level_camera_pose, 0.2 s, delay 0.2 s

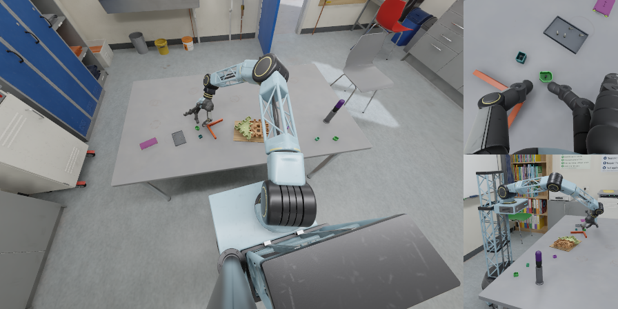R -219 863 737, -34 80 -49, -84 -3 54, 28, tips 0 -28 175, 30 120 161, 0 24 177, -30 124 158. Base. Camera 912, 0 88 48, 100 0 0
R445716434466580451416497554028t500500500i500500500m500500500r500500500 B500500500

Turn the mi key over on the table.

R467711440462582458424498565024i500505495m500501501r500501500 B500500499
